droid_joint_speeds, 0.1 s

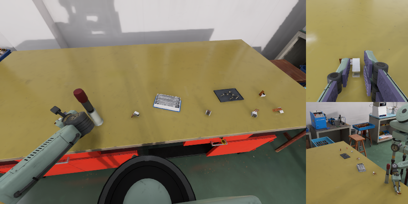R joints -107 91 107 132 -18 -78 81, 596 410 34, 47 73 -50, 85 -53 2, 22. Torso joints 590. Base. Camera 232 -8 554, 63 -7 -77, -11 -99 0

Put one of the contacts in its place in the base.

[0.00, -0.01, 0.02, -0.01, 0.02, 0.00, -0.01, 0.81, 0.000, 0.000, 0.000, 0.00]
